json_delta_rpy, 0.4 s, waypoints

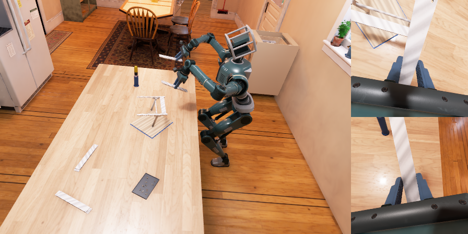R 511 -230 232, 66 0 -75, 22 -96 19, 30. L 507 246 239, 41 0 -91, 18 -98 9, 30. Base. Camera 537 1729 1180, -3 -77 -64, -100 -4 9

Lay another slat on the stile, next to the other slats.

{"right": {"position": {"x": 0.2, "y": -0.5, "z": -0.4}, "rotation": {"roll": 0.3, "pitch": 0.3, "yaw": -0.7}, "grip": 0.18}, "left": {"position": {"x": -0.1, "y": -1.1, "z": 0.0}, "rotation": {"roll": 0.1, "pitch": 0.6, "yaw": -0.3}, "grip": 0.18}, "base": {"forward": 2.4, "left": 43.6, "turn_left": 0.1}}
